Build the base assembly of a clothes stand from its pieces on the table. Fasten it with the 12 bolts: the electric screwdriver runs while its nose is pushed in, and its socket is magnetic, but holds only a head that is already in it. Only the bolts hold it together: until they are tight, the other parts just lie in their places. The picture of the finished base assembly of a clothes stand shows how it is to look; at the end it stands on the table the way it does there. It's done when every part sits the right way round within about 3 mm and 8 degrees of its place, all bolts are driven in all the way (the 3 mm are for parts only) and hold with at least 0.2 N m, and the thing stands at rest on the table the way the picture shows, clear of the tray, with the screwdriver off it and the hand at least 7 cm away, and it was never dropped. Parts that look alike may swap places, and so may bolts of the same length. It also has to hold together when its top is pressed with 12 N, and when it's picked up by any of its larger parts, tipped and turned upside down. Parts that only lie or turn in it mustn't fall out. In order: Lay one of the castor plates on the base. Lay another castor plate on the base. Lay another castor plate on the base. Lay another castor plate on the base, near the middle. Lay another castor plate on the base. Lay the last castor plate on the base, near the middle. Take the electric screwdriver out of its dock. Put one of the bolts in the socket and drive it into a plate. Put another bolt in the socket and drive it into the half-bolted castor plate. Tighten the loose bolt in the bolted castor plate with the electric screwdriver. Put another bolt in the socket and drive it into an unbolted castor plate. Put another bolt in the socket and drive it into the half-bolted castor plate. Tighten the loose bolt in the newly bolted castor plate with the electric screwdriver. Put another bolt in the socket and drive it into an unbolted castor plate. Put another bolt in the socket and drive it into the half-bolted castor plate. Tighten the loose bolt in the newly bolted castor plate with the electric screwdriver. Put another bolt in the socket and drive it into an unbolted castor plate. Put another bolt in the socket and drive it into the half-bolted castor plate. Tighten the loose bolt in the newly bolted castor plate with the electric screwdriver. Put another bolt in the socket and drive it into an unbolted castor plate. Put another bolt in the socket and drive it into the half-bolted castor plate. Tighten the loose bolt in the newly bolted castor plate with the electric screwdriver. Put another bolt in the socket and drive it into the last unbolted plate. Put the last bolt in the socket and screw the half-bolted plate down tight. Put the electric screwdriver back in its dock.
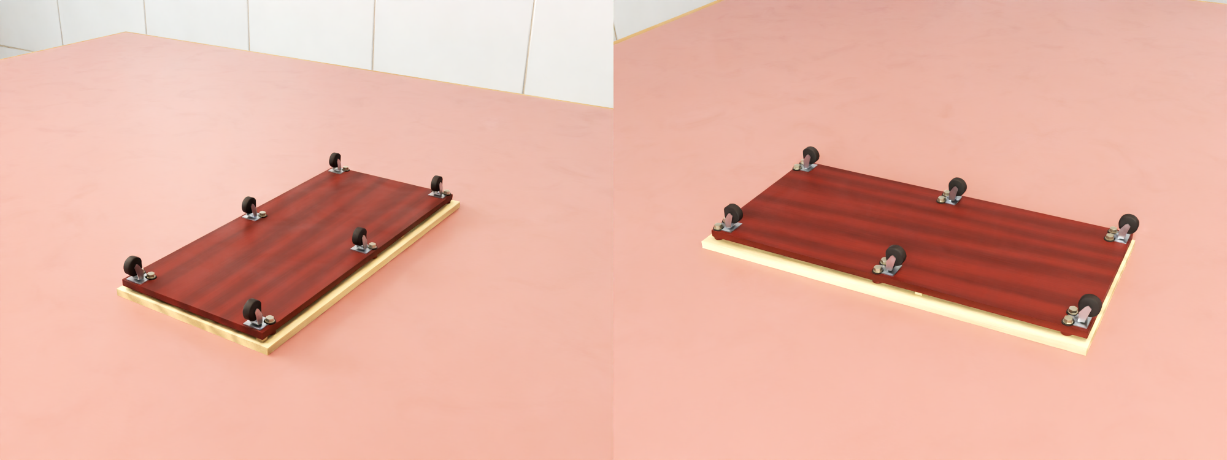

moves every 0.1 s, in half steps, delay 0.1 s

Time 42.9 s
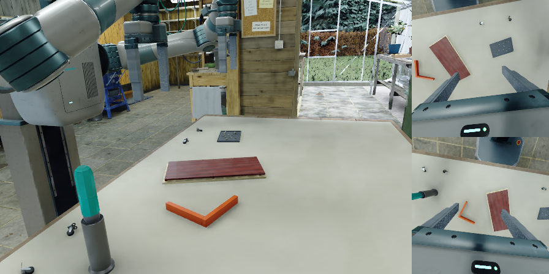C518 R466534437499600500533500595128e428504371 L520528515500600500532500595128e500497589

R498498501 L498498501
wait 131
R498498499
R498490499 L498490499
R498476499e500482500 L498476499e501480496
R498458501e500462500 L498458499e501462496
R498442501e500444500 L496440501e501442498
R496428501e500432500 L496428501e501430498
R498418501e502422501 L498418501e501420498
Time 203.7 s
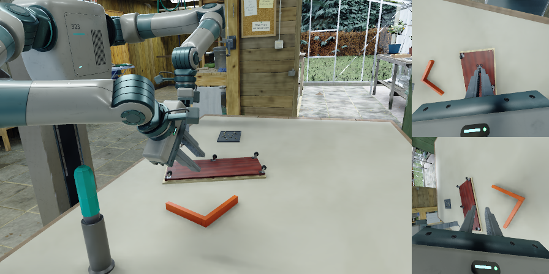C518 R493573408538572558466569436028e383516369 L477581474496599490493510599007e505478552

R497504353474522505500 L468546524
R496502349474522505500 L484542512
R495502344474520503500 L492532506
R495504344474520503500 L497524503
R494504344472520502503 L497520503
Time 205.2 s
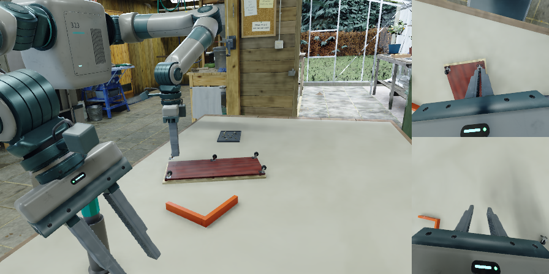C518 R470580329543590497437527427040e362503364 L471592478500600500496500600007e503483545

R369516437474510505500
R367516436474510505500
R365516435474508505500
R365516435474508505504
R371514435476508505500
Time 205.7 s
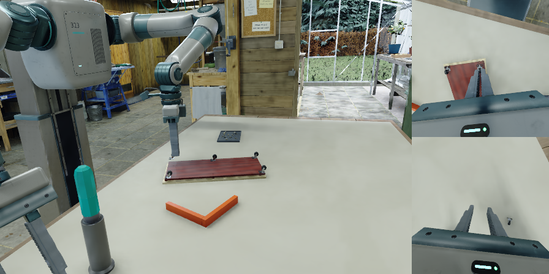C518 R444584316539589477431512428043e343494365 L471592478500600500496500600007e503483545

R381516438476508505500
R415524448482506505500
R453532461489504503500
R484534477
R500528485
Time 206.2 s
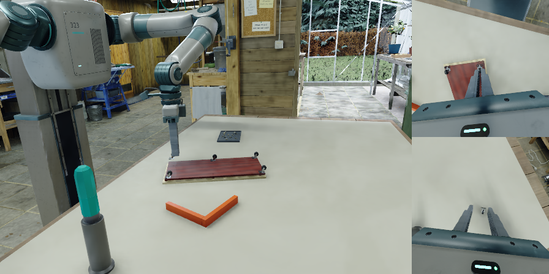C518 R427588305535587465428501430044e337490366 L471592478500600500496500600007e503483545

R506522493
R507518496 L499498504
R505512497
hold
hold
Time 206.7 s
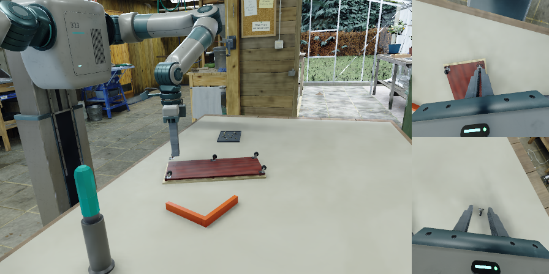C518 R428594303535587464428500430044e340494365 L471592478500600500496500600007e503483545

hold
hold
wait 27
L497502503
L494504505
L492508506
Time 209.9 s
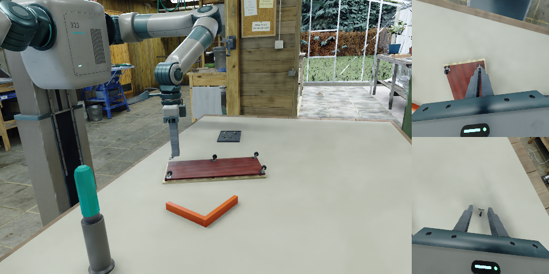C518 R428594302535587464428500430044e340494365 L471592478500600500496500600007e503484545

L490510507
L490510507
L494510507
L496508505
L499508504
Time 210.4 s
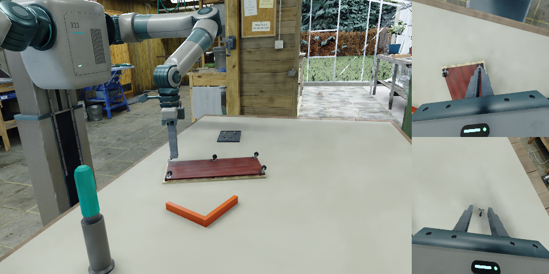C518 R428594302535587464428500430044e340494365 L470594479500600500496500600007e503485545

L501506504
L501504504
L499504504
L499504502
L499504502
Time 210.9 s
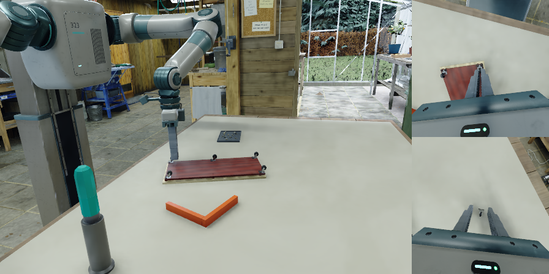C518 R428594302535587464428500430044e340494365 L470596479500600500496500600007e503486545

L501504502
hold
L499504502
L499498502
hold
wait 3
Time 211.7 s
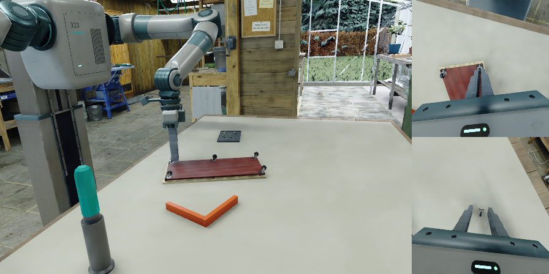C518 R428594302535587464428500430044e340494365 L470596479500600500496500600007e503487545

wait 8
L497498503500500500514
L497498503500502500506
hold
hold
R499500502500500500490 L499494502498500499513
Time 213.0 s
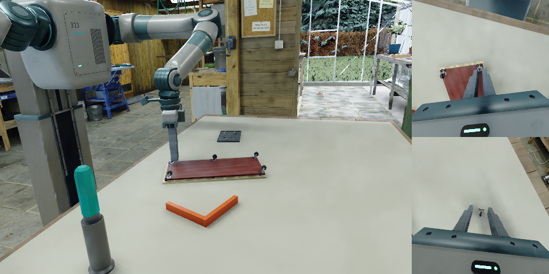C518 R428594302535587464428500430044e340494365 L470596479500600500497500600013e503487545

R498508499498502499500 L499488502
R499514498498504499487 L499482502500500500517
R499516496 L500478500500500500500
R499514496500504500500 L500480500
R499510496
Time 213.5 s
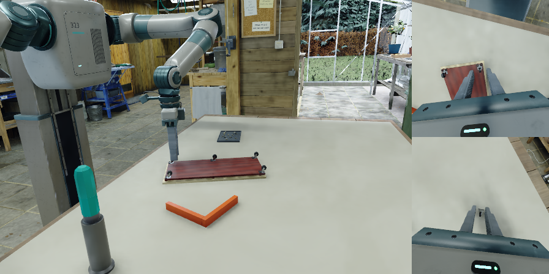C518 R428596302535586463427500432026e341495365 L470594479500600500497500600038e503485546

R501508498
R501504498
R502504499498500499503
R501504498
R501504498500500500496
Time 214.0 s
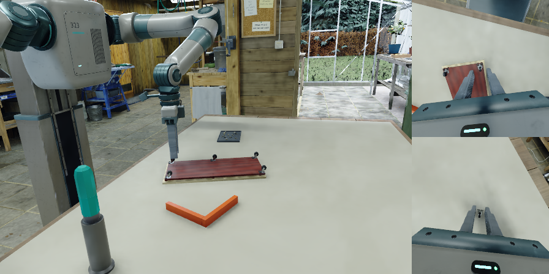C518 R428598301534586463426500432029e342497365 L470593479500600500497500600038e503484546

R500504500
R500504500
hold
hold
hold
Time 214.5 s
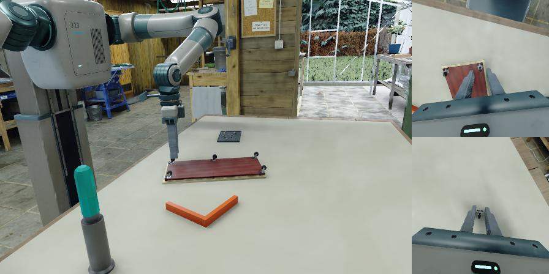C518 R428600300534586463426500432025e343498365 L470593479500600500497500600038e503484546

R499496504498500499475
hold
hold
hold
hold
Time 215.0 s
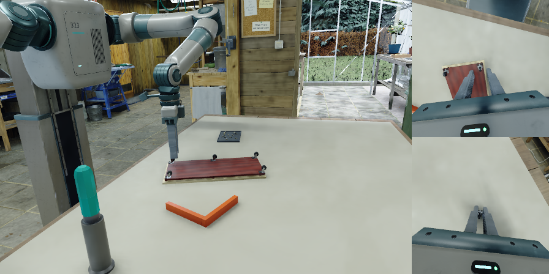C518 R428600300534586462426500432014e343498365 L470593479500600500497500600038e503484546

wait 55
R498490501 L499494502
R498470501 L499488504
R502448509504500501500 L499480504
R514434523511500505500 L499472502
R532438547522500511500 L502466501498504499500
R553460576534500518500 L507462498496508499500
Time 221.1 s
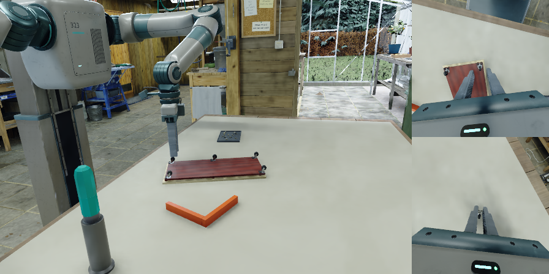C518 R429594301534587464426500432014e342495365 L470590479500600500497500600038e503483546

R571480600547498526500 L514460496492514498500
R580490617554498530500 L519462491489522495500
R587488623556498531500 L524464488486530492500
R591484624556498531500 L527468485484536491500
R591482623556498531500 L528470483482540489500
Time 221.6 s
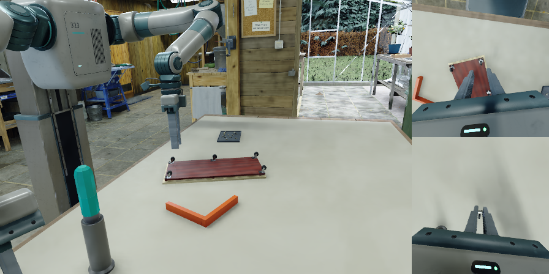C518 R442589318519598491426508433014e356502364 L473583477502600495508505600038e504478550

R592482621554498528500 L528472481482542489500
R589484622552500528500 L528472481483542487503
R584484627548500529500 L531472480484540485500e505478520
R578484633546502528500 L529470479484540485496
R572482638542502527500 L530470484484540483500
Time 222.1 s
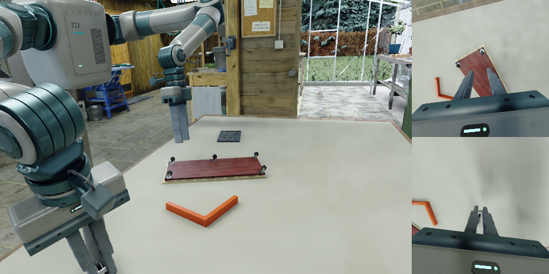C518 R461587344498595530423518438014e394511370 L480578473507598481538515591041e506473556

R565482642540504526500 L529470486484540483500
R557484646536504525500 L529472486485540481500
R552484649535504523500 L530472482485540481500
R545484646531504522500 L530472482485538479500
R541480643529506521500 L530472482485538479503
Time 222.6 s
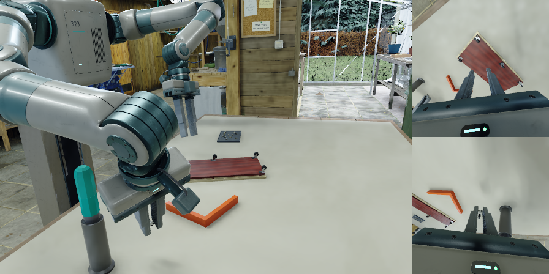C518 R474584371484583554419520445014e413515380 L486572469512594468563518576037e507469561

R544480642525506522500 L528470481486538477500
R546478643523508521500 L530470482486538477495
R550480644519508520500 L532468482486536475500
R550482644517508520500 L534470483489536474500
R550484644515508519500 L532472484489536474500
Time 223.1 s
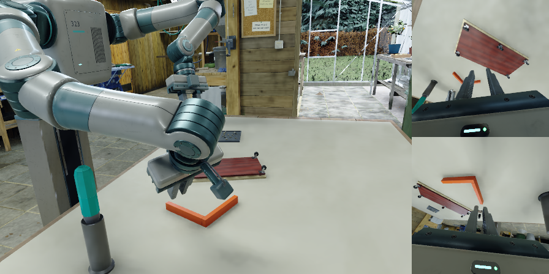C518 R483581399476570567414516452014e423520387 L492567465516588456582512555035e507467565

R552484642511510518500 L528476483489534474500
R550484642510510517500 L525484484490528478500
R551484640508510517500 L520494483492520483500
R551486640506510516500 L513504483
R550488635504510516500 L508512481498506493500
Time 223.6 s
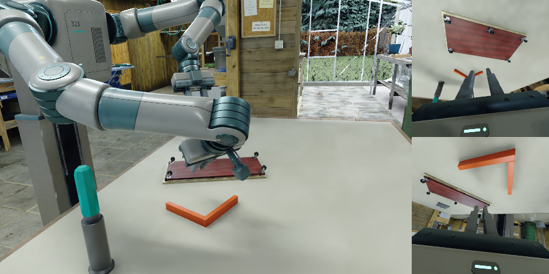C518 R492579423472562573410509458014e429523394 L497564462519583448592503538035e507466568

R548490629504510516500 L504516485
R539494616502508513500 L503518488
R523500592502506509500 L502514492
R506506571501504504500 L501510496e498508491
R496512551 L501508496
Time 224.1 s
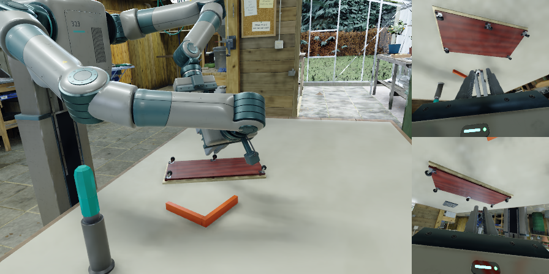C518 R502578449470558576407500463014e437527405 L499567459520582447593500536035e507470565

R490514535 L501506496
L501506496
R495504511 L501506496
L499506498
L499506498
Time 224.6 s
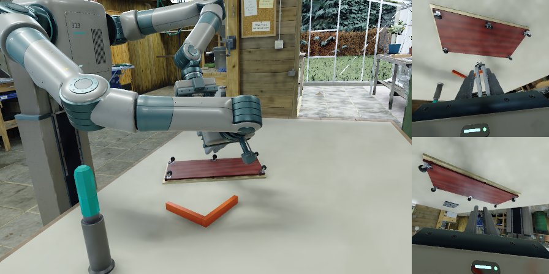C518 R501580454470557576407500464014e436530405 L499569458520582447593500536035e507471564

hold
hold
hold
hold
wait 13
L500502500500500500486
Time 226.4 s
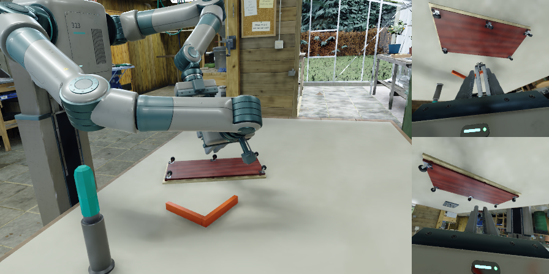C518 R501580454470557576407500464014e436530405 L499570457520582447593500536035e507471563

L502508494
L503514490500500500493
L503514490
L504512493
L504510495
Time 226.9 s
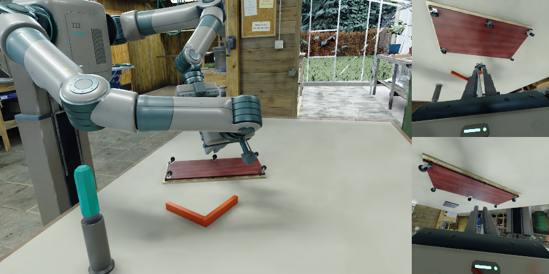C518 R501580454470557576407500464014e436530405 L500572456520582447593500536017e507473562

L501508496
L501508496
L501508496
L501510496
L501508496
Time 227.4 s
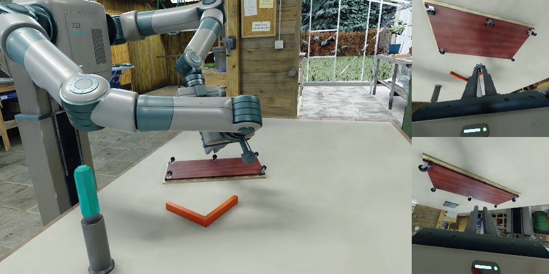C518 R501580454470557576407500464014e436530405 L501574454520582447593500536017e507475560

hold
hold
hold
L499498502498500499484
hold
hold
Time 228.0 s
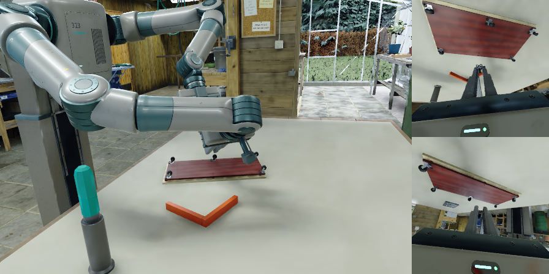C518 R501580454471557576407500464014e436530404 L501575454520582446593500536007e507476560

L499498504
hold
hold
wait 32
R498498501500500500515
R498498501500500500509
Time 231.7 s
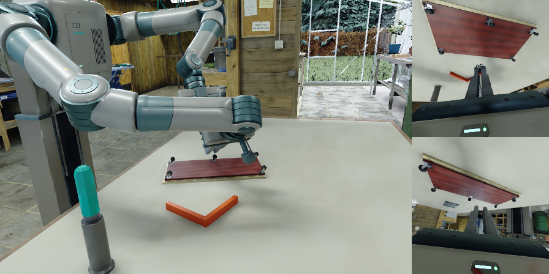C518 R501580454470557576407500464014e436530405 L501575454520582446593500536007e507476561

hold
hold
hold
R503488490
R507476475
R512462453496500499505 L498490506501496502500
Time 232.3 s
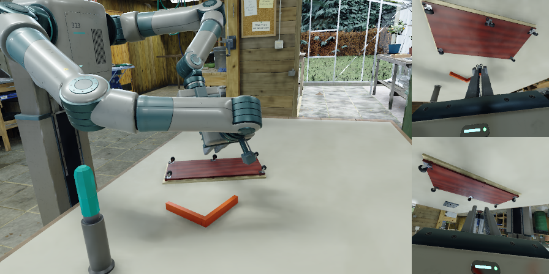C518 R501579453470557576407500464023e436529404 L501575454521582446593500536007e507476560

R512454437492500498506 L496482513502492507500
R502454415481498492500 L500486513509476519500
R489456397468498487504 L506500508515456534500
R478458377459496482500 L513514500520438545500
R472458361454496478504 L516522494525424549500e482500434
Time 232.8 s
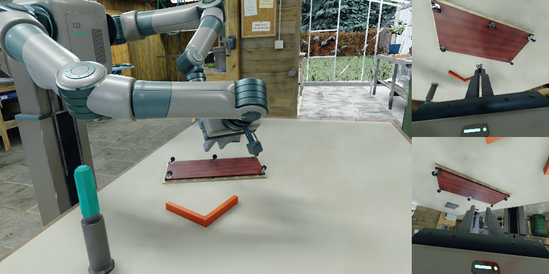C518 R502572438473566570407500463033e434520397 L502574455518586453586509549007e506473557

R469454356452496478500 L516526494528418548500
R467454357452494478505 L518526495529416544500
R464454358452492478500 L516526496530414540500
R464454360457490477504 L516526496533412537500
R464454360461488478500 L512528495533414530500
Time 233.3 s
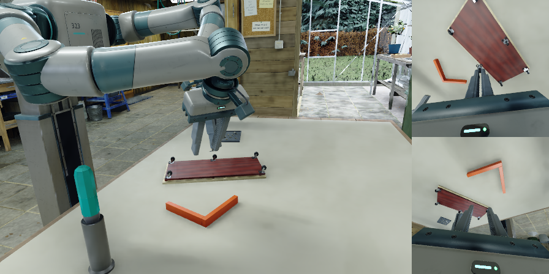C518 R496564410483588544408502460046e421508382 L506579454509597479542516589007e502477543

R466452359464486481504 L512528493533420522500
R466450359468482482500 L507536496527440514500
R467448363469480485505 L504544499517462507500
R464448367471478485500 L501546502
R458448371473476486504 L498538506
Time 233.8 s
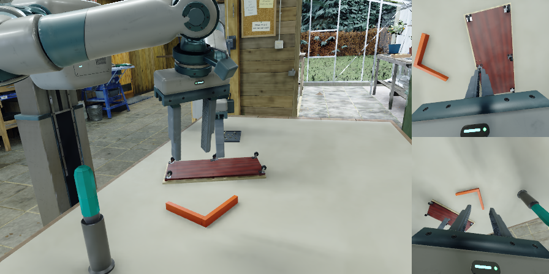C518 R490555382492597521414504449055e410499374 L508587452500600499498501600007e496486530

R437450388475474486500 L498528506e493522490
R409454413479470488505 L496522505
R383454445482468491500 L495516503
R367454471486466492504
R362454489491464495500
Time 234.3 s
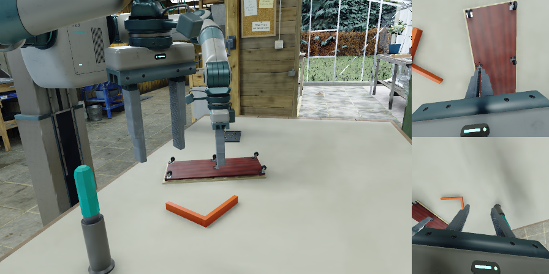C518 R477547363498600506424502435064e395493367 L508592453500600500497500600007e496488530

R361458499492464498500
R375468501496468499500
R396480501496472499500
R427496501
R458512500499488502505
